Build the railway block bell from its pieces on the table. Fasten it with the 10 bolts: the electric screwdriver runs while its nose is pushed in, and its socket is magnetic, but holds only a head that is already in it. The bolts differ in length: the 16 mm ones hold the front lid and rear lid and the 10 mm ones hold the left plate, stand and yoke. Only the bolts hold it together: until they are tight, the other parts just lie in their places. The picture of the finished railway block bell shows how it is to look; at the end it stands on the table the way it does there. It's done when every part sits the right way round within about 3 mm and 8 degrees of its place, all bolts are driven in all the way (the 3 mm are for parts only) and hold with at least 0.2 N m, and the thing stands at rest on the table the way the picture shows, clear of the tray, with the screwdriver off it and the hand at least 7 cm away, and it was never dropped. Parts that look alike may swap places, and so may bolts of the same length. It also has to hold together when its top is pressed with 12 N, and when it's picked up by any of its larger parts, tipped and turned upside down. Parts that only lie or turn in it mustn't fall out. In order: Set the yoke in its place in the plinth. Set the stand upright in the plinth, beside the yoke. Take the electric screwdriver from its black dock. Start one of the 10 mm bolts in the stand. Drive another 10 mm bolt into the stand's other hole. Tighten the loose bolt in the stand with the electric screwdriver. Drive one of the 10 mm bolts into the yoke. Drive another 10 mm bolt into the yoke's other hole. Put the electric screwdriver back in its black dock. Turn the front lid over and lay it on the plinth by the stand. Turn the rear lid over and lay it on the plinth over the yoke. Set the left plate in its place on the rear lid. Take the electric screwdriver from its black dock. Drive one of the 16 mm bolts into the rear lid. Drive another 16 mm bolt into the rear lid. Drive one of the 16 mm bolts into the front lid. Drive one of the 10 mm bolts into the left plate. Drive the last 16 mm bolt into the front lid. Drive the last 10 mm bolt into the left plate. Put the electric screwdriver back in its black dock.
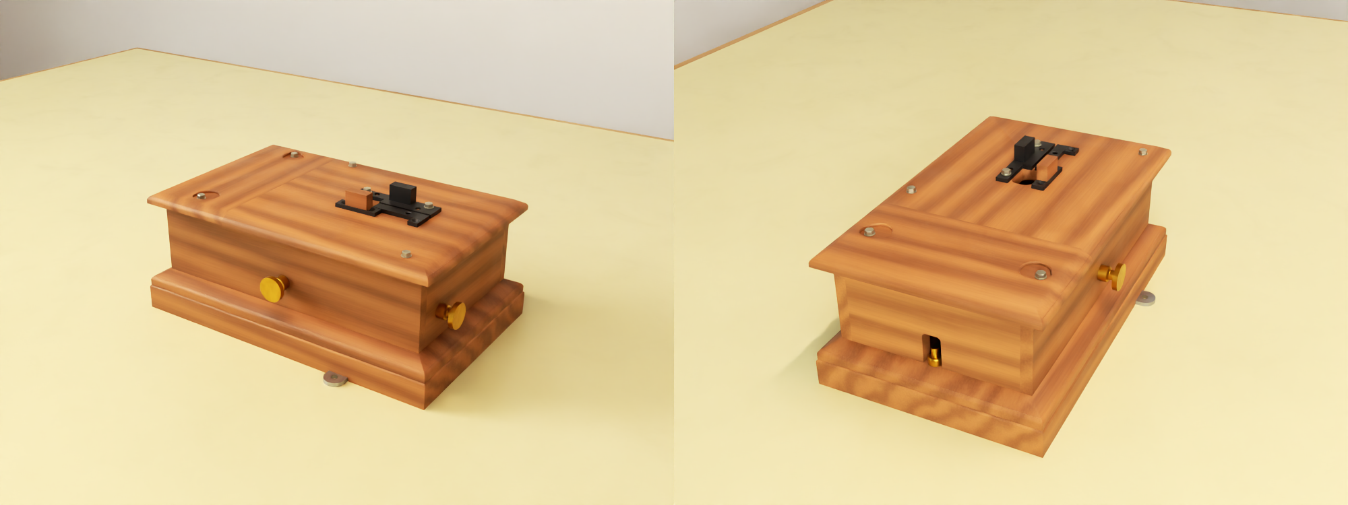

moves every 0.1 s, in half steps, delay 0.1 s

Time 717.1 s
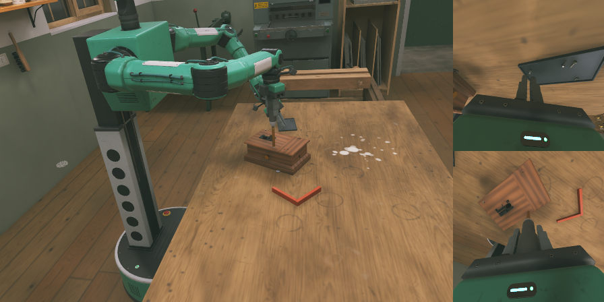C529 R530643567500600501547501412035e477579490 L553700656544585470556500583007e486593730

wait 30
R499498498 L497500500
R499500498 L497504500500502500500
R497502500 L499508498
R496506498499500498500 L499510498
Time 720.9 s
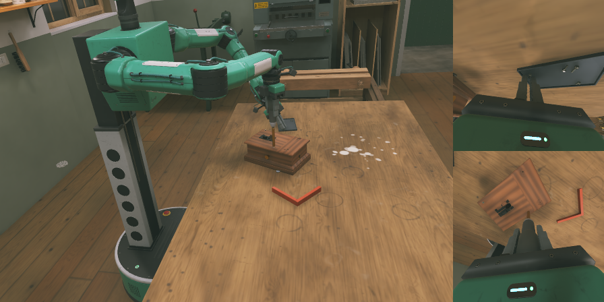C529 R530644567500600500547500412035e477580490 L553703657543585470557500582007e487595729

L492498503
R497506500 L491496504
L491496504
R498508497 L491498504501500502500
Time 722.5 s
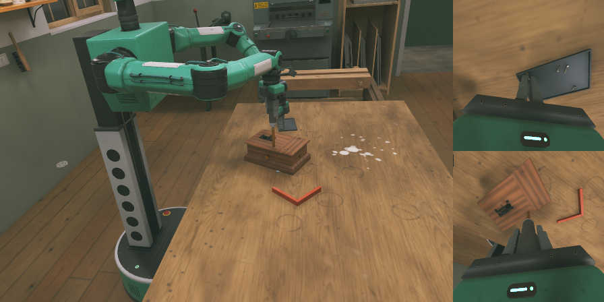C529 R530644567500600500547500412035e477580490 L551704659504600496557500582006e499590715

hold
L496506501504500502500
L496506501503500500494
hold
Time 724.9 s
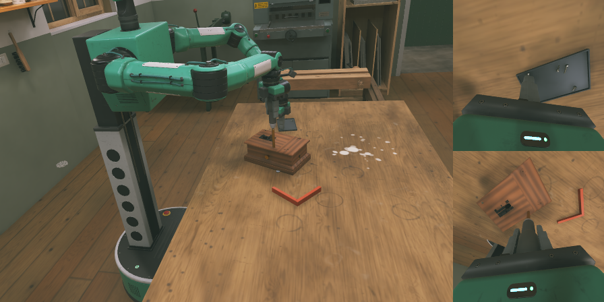C529 R530645567500600500547500412035e477581490 L551704659500600500558500582000e501591712

R499508498
hold
hold
R498506497
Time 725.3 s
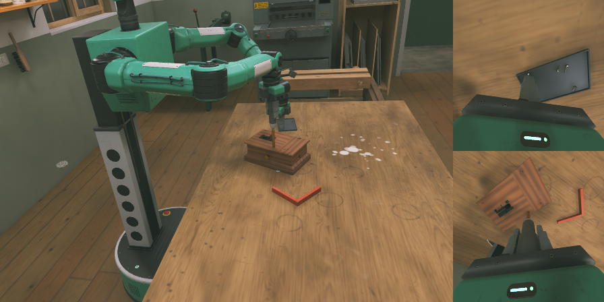C529 R530645567500600500547500412035e477581490 L551704659500600500558500582000e501591712

hold
hold
hold
hold
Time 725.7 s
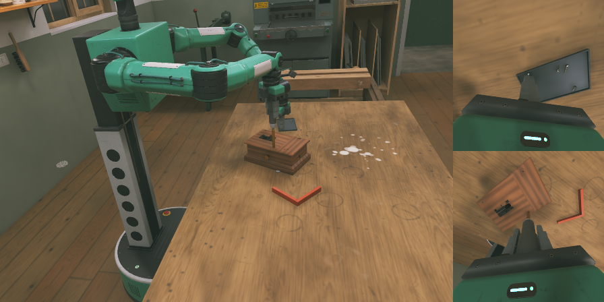C529 R530645567500600501548500412035e477581490 L551704659500600500558500582000e501591712

hold
hold
hold
hold
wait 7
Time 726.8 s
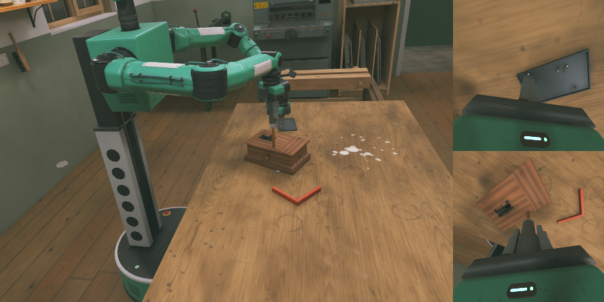C529 R530645567500600501547500412035e477581490 L551704659500600500558500582000e501591712

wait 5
L498506501500500500514
L498506501500500500510
hold
hold
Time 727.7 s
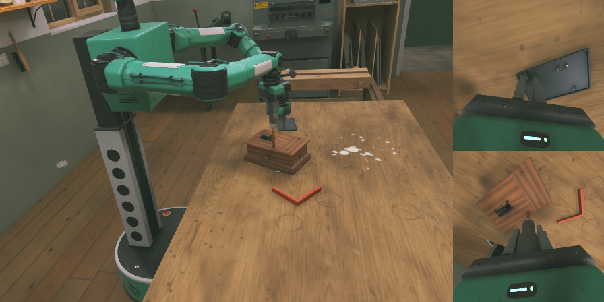C529 R530645567500600501547501412035e477581490 L551704659499600500558501582010e501591712

hold
hold
hold
hold
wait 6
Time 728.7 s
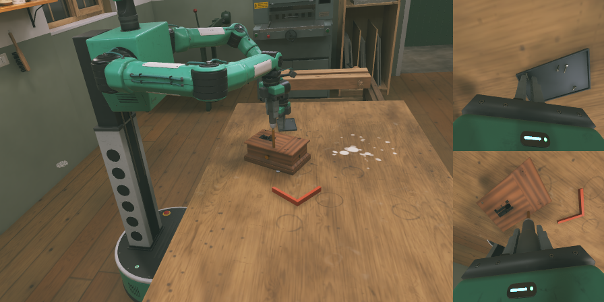C529 R530645567500600501547500412035e477581490 L551704659500600500558501582010e501591712

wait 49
L497504500
R498504497 L497500500
R499502498 L497492500
R499500498 L498484501502496499500
R499494498 L500474500502490499500
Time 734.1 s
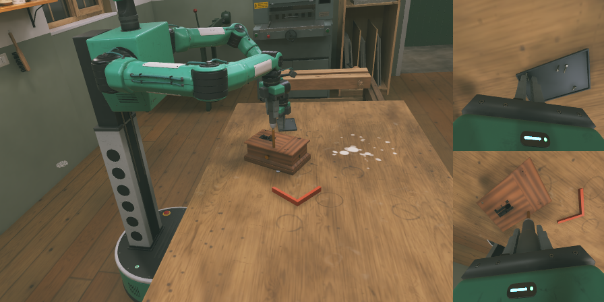C529 R530645567500600500547501412035e477581490 L551704659499600500558501582010e501590712

R496490498 L500468500500480500500
R497480500502500499500 L499470498499468498500
R501464502504500502500 L496474498499456498500
R509446509511500505500 L496482498500452500500
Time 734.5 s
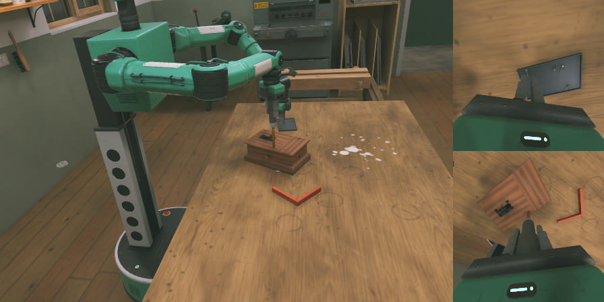C529 R530644567500600501547501412035e477580490 L551699659500600500546500589010e500588714

R518436515516500509500 L497496500500454500500
R528426519524500513500 L497510500500464500500
R539418524531500517500 L496520498500478500500
R546414527537500518500 L498522497500490500500
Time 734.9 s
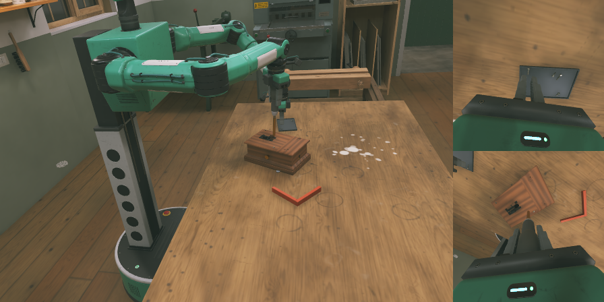C529 R534631570493599511547513412036e478577492 L551698659500600500516500599010e499587715

R547414528537500518500 L498518497
R547414526537500518500 L497512500
R549412524538500520500 L498504501502500499500
R548416523535502519500
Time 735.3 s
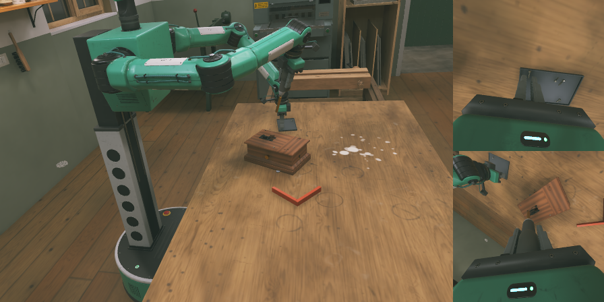C529 R544614576480591537543542420035e481577499 L551702659500600500511500599010e500590713

R540430523530500515500
R530446518522500511500
R516462513517500507500
R506478505
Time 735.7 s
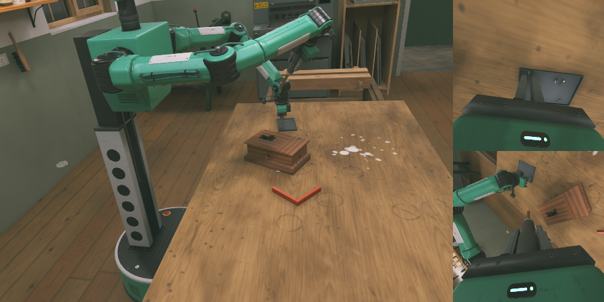C529 R554599581470577556536563432036e486575513 L551702659500600500511500599010e500590713

R499490498
R496494498501500502500
hold
hold
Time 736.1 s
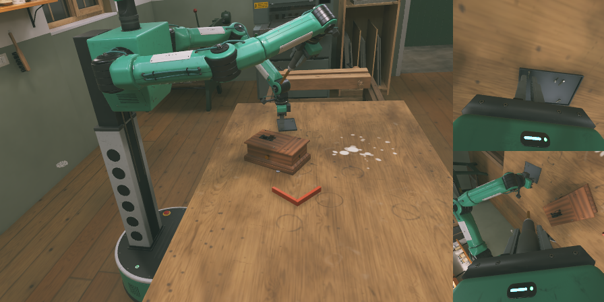C529 R555596581468575559535567434036e486574516 L551702659500600500511500599010e500590713

R496498498
hold
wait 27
L496500498
L495502496500502500500
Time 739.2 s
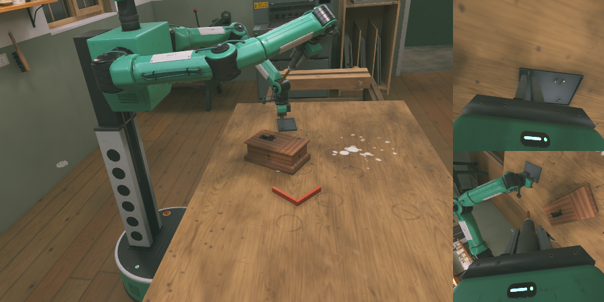C529 R555597581468574559535567434036e487574516 L551702659500600500511500599010e500590713

L495504496
L496506498500502500500
L496508501
L496508501
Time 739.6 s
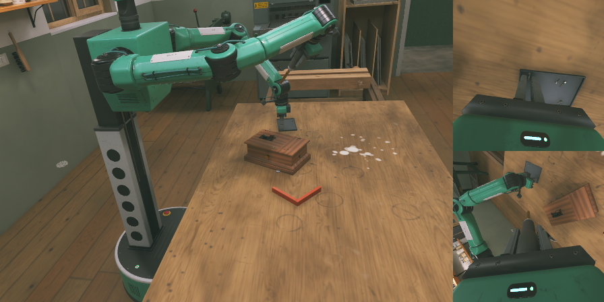C529 R555597581468574559535567434036e487574516 L551703658500600500512500599010e500591713

L497506500
L496504498
hold
hold
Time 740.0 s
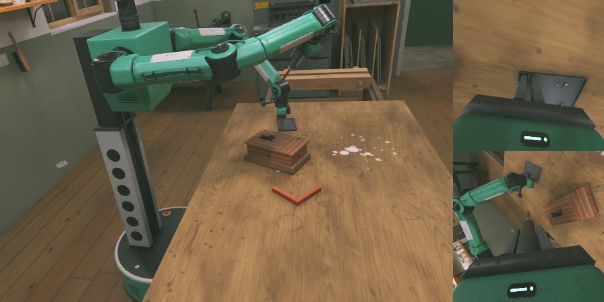C529 R555597581468574559535567434036e487574516 L550705659500600500512500599010e500592712

L497500500500500500490
hold
hold
hold
